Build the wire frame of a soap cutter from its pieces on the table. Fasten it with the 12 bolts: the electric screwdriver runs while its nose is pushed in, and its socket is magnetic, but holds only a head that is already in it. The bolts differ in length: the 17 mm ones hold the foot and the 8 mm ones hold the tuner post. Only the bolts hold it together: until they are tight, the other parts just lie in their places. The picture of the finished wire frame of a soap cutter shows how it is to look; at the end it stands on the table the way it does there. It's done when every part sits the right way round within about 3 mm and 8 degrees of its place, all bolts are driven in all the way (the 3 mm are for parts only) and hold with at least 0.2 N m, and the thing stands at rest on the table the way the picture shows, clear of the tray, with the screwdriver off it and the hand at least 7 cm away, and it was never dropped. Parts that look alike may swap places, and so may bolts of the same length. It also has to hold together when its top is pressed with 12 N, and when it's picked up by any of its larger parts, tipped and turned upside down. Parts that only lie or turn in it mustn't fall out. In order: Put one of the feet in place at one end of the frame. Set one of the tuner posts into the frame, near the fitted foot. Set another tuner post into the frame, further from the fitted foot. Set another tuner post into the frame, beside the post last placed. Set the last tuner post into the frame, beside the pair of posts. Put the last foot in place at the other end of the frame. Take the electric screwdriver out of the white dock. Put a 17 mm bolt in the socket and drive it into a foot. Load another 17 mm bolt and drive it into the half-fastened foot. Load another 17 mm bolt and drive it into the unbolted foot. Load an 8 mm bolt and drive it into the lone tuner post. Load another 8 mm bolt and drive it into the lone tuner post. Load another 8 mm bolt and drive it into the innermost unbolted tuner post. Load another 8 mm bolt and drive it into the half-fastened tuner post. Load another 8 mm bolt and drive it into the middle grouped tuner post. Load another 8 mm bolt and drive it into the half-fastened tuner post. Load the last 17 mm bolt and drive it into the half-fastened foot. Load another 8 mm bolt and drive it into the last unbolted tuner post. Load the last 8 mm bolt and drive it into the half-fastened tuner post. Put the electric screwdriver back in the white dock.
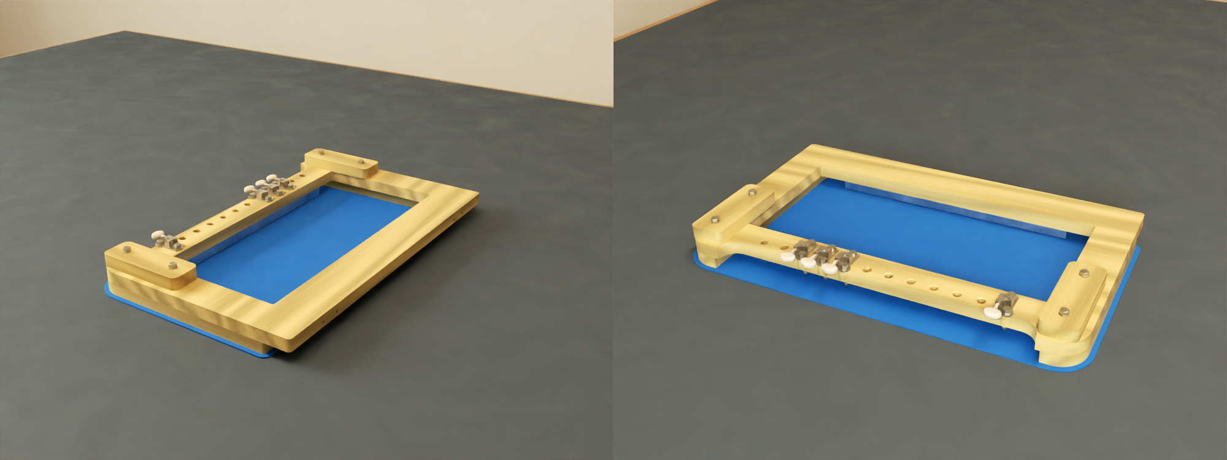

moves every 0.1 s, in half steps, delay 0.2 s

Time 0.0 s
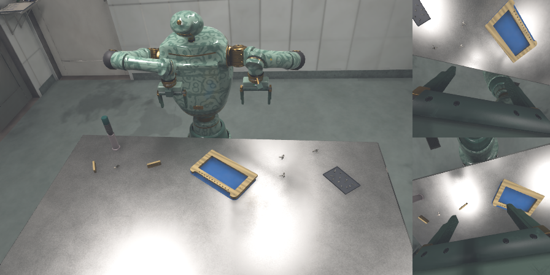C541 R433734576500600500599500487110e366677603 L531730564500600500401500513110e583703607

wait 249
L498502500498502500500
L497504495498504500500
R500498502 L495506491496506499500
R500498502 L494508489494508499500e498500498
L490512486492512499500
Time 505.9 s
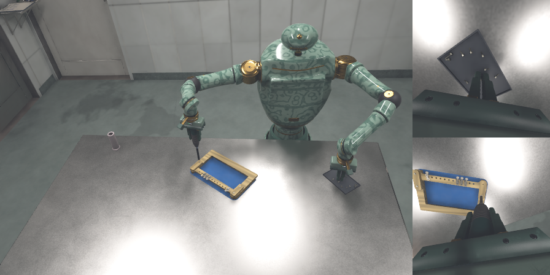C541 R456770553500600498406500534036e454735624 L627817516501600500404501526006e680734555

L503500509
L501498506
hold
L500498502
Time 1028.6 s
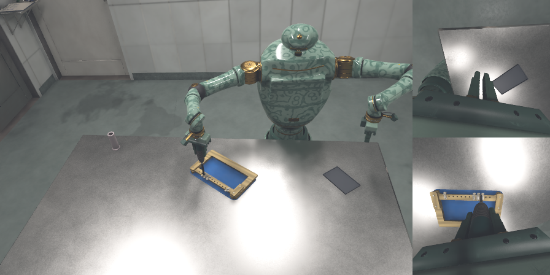C541 R462775531500600500411500545036e460733603 L660781542501600501460501408008e717722586

hold
R501498504
R499500504
R498500502
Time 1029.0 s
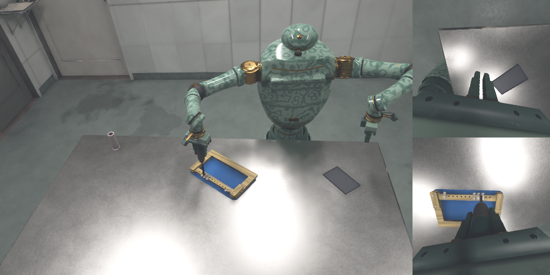C541 R462775531499600500411500545036e460734603 L660781542501600501460501408008e717722586

hold
R498498498
R500498498
R504498499
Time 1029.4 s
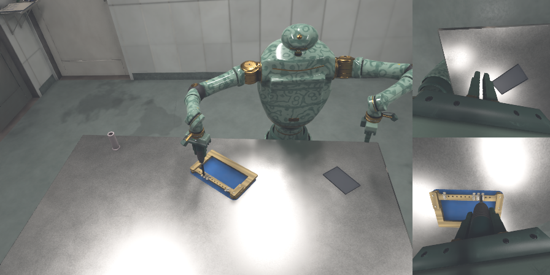C541 R462776531500600500411500545036e460734603 L660781542501600501460501408008e717722586

R504498501
R503498505
R501498506
R499498506
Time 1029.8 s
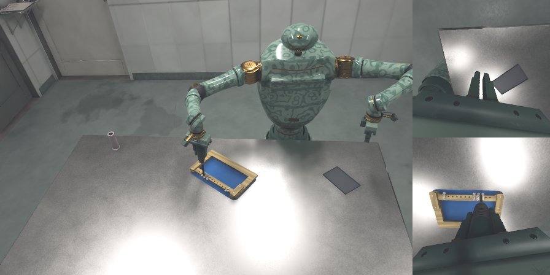C541 R462776531499600500411499545036e460734602 L660781542501600500460501408008e717722586

R496498501
R496498499
hold
R502500500
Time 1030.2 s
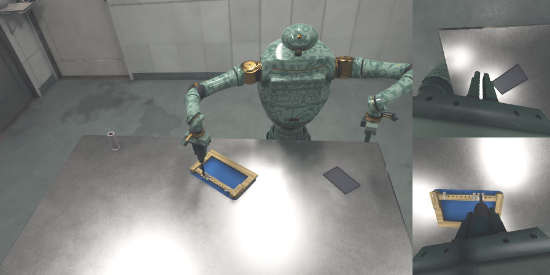C541 R462776531500600499411500545036e460734604 L660781542501600500460501408008e717722586

R502498500
hold
hold
hold
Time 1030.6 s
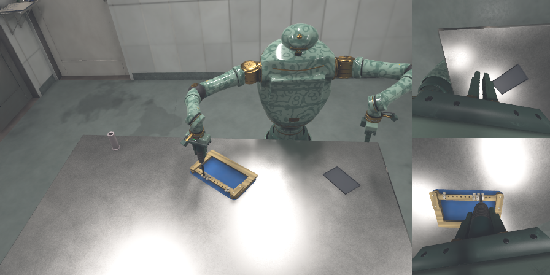C541 R462776531500600500411500545036e460734603 L660781542501600500460501408008e717722586

hold
hold
Re498490502
Le500494500
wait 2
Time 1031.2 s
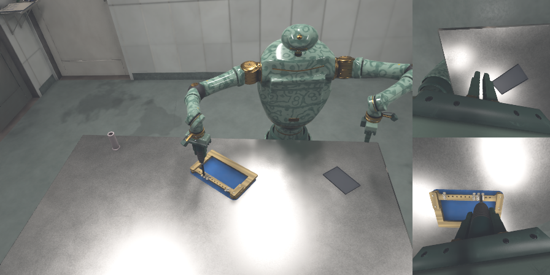C541 R462776531500600500411500545036e460733603 L660781542501600501460501408008e717722586

R500502502
R502506502
R500508500
R500508500
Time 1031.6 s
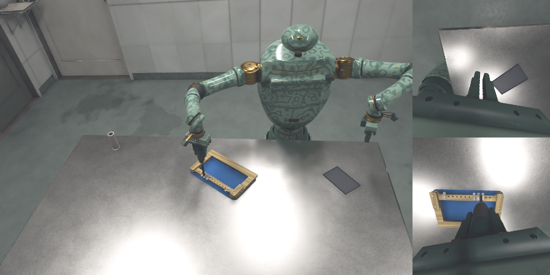C541 R462776531500600499411500545036e460733603 L660781542501600500460501408008e717721586

R500508500
R500508502
R500510502
hold
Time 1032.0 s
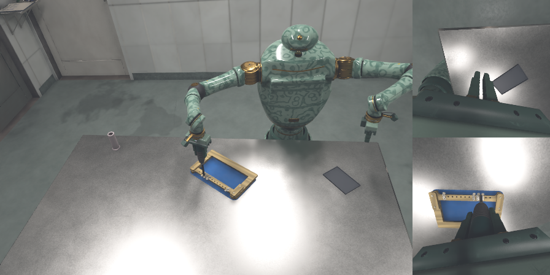C541 R462777531499600500411500545036e460733603 L660781542501600500460501408008e717721586

R500508500
R500510500
hold
hold
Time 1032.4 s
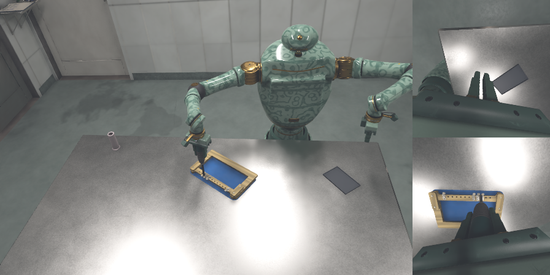C541 R462777531499600499411500545036e460733603 L660781542501600500460501408008e717721586

R500512500
hold
hold
hold
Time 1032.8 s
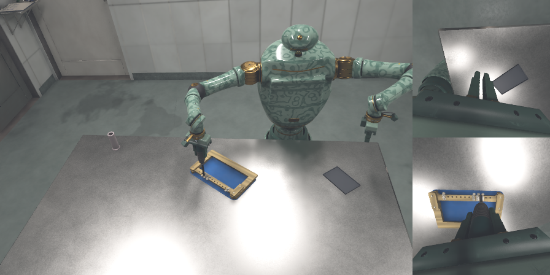C541 R462777531499600499411499545036e460733603 L660781542501600500460501408008e717721586

hold
hold
hold
hold
